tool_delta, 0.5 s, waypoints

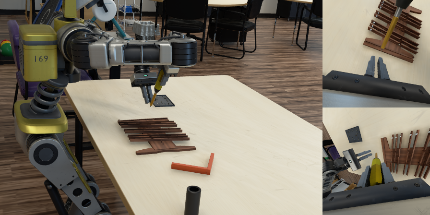R 38 516 1733, -20 86 48, 32 52 -80, 31. L -7 653 1855, 28 80 -53, -88 0 -47, 9. Base. Camera 1481, 2 34 94, 100 -7 0

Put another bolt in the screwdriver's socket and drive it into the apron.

R432491505442500501490 L515566533527505466492 B500500500
